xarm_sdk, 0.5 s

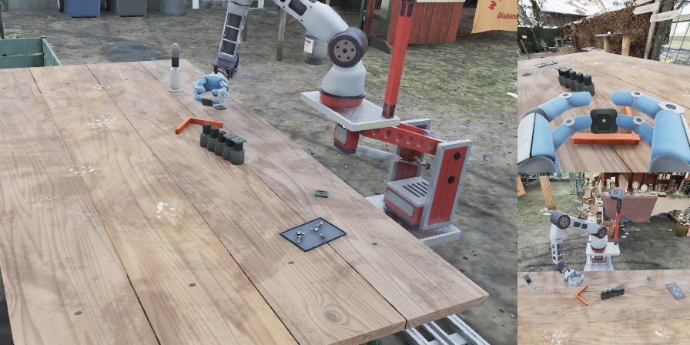R 772 -145 864, 62 76 -19, 78 -63 0, 24, tips 18 -23 129, 18 18 129, -18 24 130, -18 -25 130. Base. Camera 1541 1689 1544, -43 -79 -44, -89 45 7
arm.set_servo_cartesian([771.7, -145.1, 864.4, -179.2, -79.0, 50.3])
arm.set_gripper_position(164)
arm.move_thumb(18.4, -22.5, 129.1)
arm.move_index(18.4, 17.8, 128.8)
arm.move_middle(-18.4, 24.4, 130.0)
arm.move_ring(-18.4, -24.8, 130.3)
base.move(0.0, 0.0, 0.0)

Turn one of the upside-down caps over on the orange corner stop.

arm.set_servo_cartesian([771.9, -149.3, 863.6, -180.7, -79.8, 50.6])
arm.move_index(18.4, 17.7, 128.9)
arm.move_middle(-18.4, 20.5, 128.8)
arm.move_ring(-18.4, -20.4, 129.1)
base.move(0.0, -0.2, 0.0)
